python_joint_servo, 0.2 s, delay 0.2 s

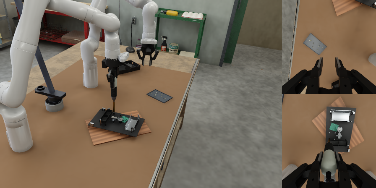R joints 77 29 41 89 -20 68 -28, 364 40 233, 3 2 -100, 10 -100 -1, 31. L joints 2 15 2 100 0 65 70, 451 329 252, 0 0 -100, -94 -34 0, 33. Camera 830 -972 829, -25 82 -51, 94 33 6
right.servo_j([1.346, 0.503, 0.710, 1.551, -0.341, 1.186, -0.481])
right.gripper.move(0.031)
left.servo_j([0.029, 0.253, 0.033, 1.754, -0.004, 1.135, 1.229])
left.gripper.move(0.033)

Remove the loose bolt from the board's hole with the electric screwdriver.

right.servo_j([1.281, 0.490, 0.621, 1.539, -0.306, 1.186, -0.212])
right.gripper.move(0.021)
left.servo_j([0.028, 0.254, 0.033, 1.754, -0.004, 1.135, 1.230])
